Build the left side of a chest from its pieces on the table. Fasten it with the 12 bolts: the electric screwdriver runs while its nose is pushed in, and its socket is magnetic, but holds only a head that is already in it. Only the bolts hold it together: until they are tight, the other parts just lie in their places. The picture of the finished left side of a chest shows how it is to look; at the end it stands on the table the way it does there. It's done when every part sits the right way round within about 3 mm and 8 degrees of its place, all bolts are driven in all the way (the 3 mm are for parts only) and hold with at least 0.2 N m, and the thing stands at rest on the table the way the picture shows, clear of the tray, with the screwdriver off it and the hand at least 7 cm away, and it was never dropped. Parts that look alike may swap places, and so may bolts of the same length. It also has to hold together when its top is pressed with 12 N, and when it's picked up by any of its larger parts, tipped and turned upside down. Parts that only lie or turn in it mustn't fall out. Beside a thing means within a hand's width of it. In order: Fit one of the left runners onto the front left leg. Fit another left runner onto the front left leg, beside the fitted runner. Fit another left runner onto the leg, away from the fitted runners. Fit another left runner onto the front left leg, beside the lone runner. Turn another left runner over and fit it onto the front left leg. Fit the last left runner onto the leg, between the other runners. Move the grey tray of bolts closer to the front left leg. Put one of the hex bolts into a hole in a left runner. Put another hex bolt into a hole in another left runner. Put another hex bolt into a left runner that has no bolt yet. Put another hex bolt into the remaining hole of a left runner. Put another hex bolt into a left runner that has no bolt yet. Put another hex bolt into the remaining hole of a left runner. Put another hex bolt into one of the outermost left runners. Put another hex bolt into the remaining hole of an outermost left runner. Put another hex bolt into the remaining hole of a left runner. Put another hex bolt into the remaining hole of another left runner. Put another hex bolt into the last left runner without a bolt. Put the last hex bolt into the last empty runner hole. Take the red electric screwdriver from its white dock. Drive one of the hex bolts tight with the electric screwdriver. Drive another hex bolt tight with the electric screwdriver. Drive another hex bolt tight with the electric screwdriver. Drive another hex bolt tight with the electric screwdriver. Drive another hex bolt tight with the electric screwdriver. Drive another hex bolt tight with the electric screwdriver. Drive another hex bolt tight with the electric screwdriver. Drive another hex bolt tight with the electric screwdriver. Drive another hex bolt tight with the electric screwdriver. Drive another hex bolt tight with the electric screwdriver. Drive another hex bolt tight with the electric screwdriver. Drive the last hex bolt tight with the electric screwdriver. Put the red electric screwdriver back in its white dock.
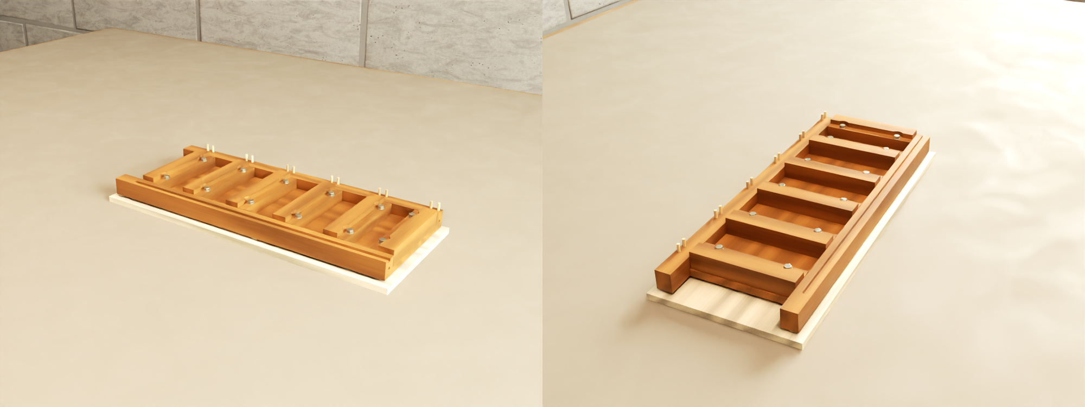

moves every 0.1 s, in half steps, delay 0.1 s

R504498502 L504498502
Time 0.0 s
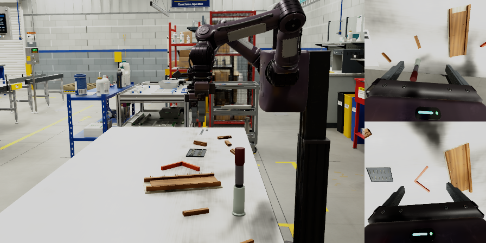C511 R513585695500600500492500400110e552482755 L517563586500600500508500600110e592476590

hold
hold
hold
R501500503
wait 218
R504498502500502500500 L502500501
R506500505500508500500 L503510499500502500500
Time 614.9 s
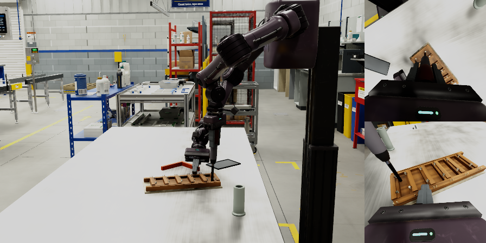C511 R512637658485551416401499517000e562536738 L532602642499600500443500418034e543504574

hold
Le555584491
hold
L505506489
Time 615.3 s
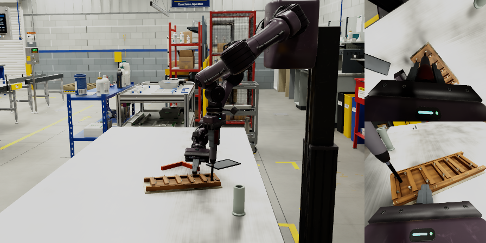C511 R512637658485551415401499517000e562536738 L532602643500600501443501418034e546510573

L504500493e495494502
L503486499e483476503
L502476501e481470502
L501470498e479466501
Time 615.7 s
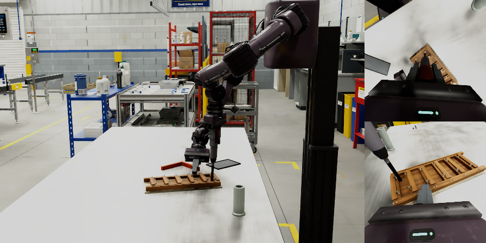C511 R512637658485551416401499517000e562536738 L533601641500600500443500418034e548512572

L500464500e480466499
L502470501e484472501
L502480501
Le491484505
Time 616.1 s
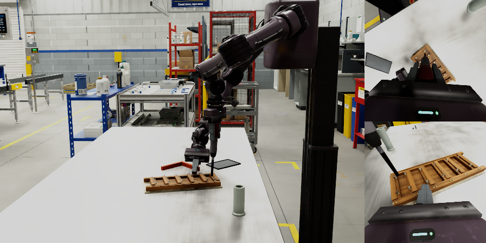C511 R511637658485551416401499517000e562536739 L533595641500600499443500418034e544505572

hold
L502500501
hold
hold
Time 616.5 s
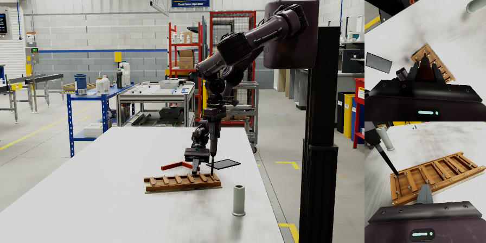C511 R511637658485551416401499517000e562536739 L532594641501600499443500418034e543503572

hold
hold
hold
hold
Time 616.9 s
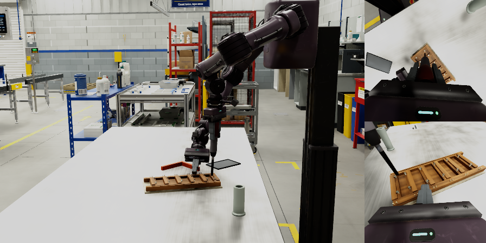C511 R511637658485551416401499517000e562536739 L532594641500600499443500418034e544503572

hold
hold
hold
hold
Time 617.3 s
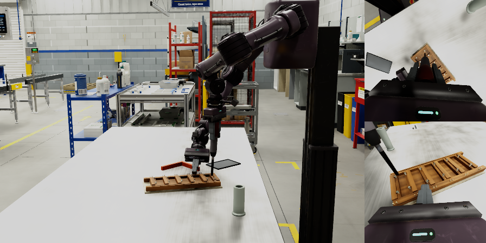C511 R511637658485551416401499517000e562536739 L532594641500600499443500418034e544503572

L502498501501500498500
L504502502496500494500
L504506500492500489500
L504506500
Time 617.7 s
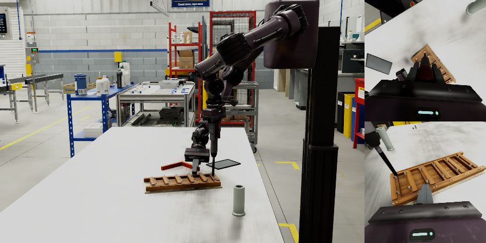C511 R511637658485551416401499517000e562536739 L533595641504600498443500418034e543503573

L502504501499500497500
L503504499
L502504501
L504506502
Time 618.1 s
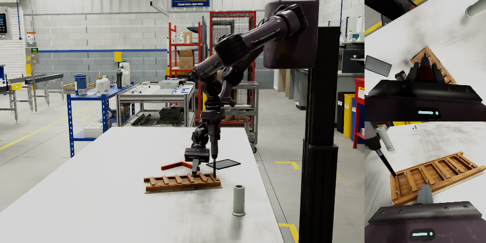C511 R511637658485551416401499517000e562536739 L533596641507600496443501418034e542504575

L502508501
L502508501
L503508499
L503508499
